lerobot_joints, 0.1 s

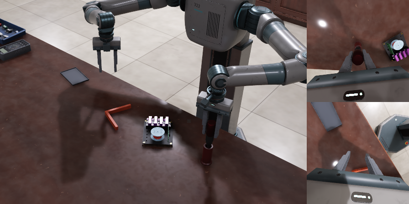R joints 61 54 -55 122 -99 108 18, 505 -300 140, 0 0 -100, -70 72 0, 60. L joints 94 56 -95 102 -88 87 59, 598 353 161, 0 0 -100, 21 -98 0, 37. Torso joints 662. Base. Camera 1709 943 1217, -63 -50 -60, -63 77 2
{"right_j1.pos": 61.4, "right_j2.pos": 53.6, "right_j3.pos": -55.1, "right_j4.pos": 122.2, "right_j5.pos": -98.8, "right_j6.pos": 107.9, "right_j7.pos": 17.7, "right_grip.pos": 47, "left_j1.pos": 94.4, "left_j2.pos": 55.7, "left_j3.pos": -95.4, "left_j4.pos": 102.3, "left_j5.pos": -87.8, "left_j6.pos": 87.4, "left_j7.pos": 58.8, "left_grip.pos": 29, "t1.pos": 661.7, "forward.pos": 0.0, "left.pos": 0.0, "turn_left.pos": 0.0}

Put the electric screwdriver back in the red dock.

{"right_j1.pos": 60.9, "right_j2.pos": 53.7, "right_j3.pos": -55.5, "right_j4.pos": 122.1, "right_j5.pos": -99.4, "right_j6.pos": 107.3, "right_j7.pos": 17.5, "right_grip.pos": 47, "left_j1.pos": 90.8, "left_j2.pos": 55.9, "left_j3.pos": -93.6, "left_j4.pos": 102.4, "left_j5.pos": -90.1, "left_j6.pos": 86.6, "left_j7.pos": 59.0, "left_grip.pos": 22, "t1.pos": 666.7, "forward.pos": 0.0, "left.pos": -0.1, "turn_left.pos": 0.0}
